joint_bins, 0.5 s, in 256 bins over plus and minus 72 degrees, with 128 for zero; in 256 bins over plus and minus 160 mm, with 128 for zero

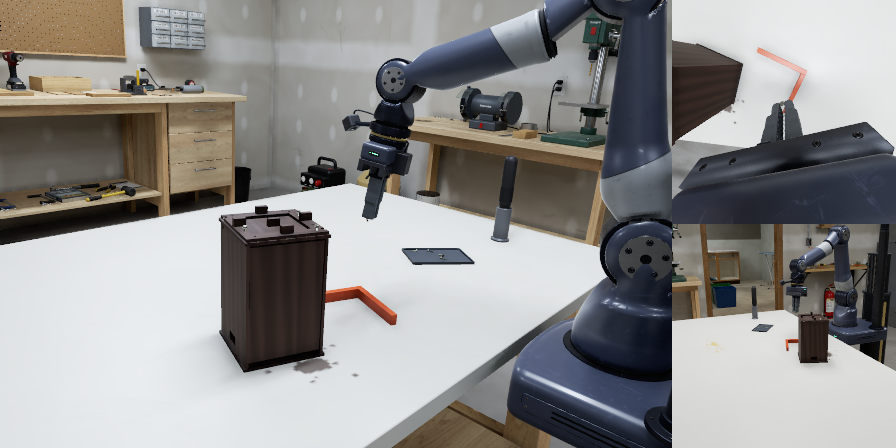R joints -17 19 92 5 61 -4, 459 140 185, 11 11 -99, 33 -94 -7, 6. Torso joints 405. Base. Camera -118 867 436, 64 -71 -29, -73 -68 6

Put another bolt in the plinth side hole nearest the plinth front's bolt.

115 119 133 147 113 89 0 128 128 128 128
